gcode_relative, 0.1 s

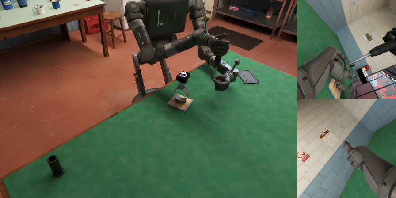R 643 113 367, 69 71 9, 70 -70 12, 0, tips 65 95 80, 22 46 75, 5 42 72, -11 41 71, -29 50 75. L 609 60 149, -10 -97 24, -99 11 2, 0, tips 18 -40 106, 19 -53 109, 7 -44 68, -10 -41 61, -21 -41 55. Base. Camera 1429 -578 835, -73 24 -64, 31 95 0

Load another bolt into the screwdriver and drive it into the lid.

T1 G91 G1 X-0.1 Y-0.3 Z2.7
